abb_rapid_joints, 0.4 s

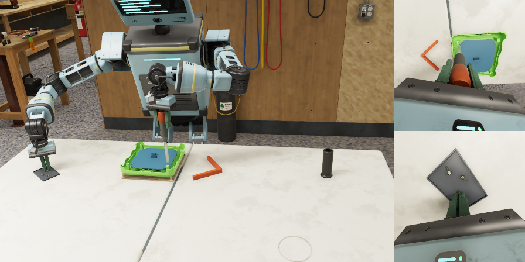R joints 59 68 -53 86 -107 75 -12, 447 -508 15, 0 0 -100, 43 -90 0, 3. L joints 106 22 -78 102 86 -101 60, 457 57 239, 1 0 -100, -34 -94 -1, 34. Torso joints 444. Base. Camera 1838 442 868, -89 -16 -42, -15 99 -7
T_ROB_R: MoveAbsJ [58.5,67.7,-52.9,85.5,-107.3,75.1,-11.5], vmax, fine, tool0;
T_ROB_R: g_MoveTo 2.8;
T_ROB_L: MoveAbsJ [105.8,21.6,-77.6,102.3,85.6,-101.2,59.7], vmax, fine, tool0;
T_ROB_L: g_MoveTo 34.5;
Set_torso [444.4];
Set_base [0.0,0.0,0.0];

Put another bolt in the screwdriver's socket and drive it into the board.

T_ROB_R: MoveAbsJ [59.1,68.7,-52.4,87.1,-106.7,76.3,-11.0], vmax, fine, tool0;
T_ROB_R: g_MoveTo 0.3;
T_ROB_L: MoveAbsJ [108.8,21.7,-78.9,102.2,88.2,-100.5,60.1], vmax, fine, tool0;
T_ROB_L: g_MoveTo 0.4;
Set_base [0.1,0.0,0.0];
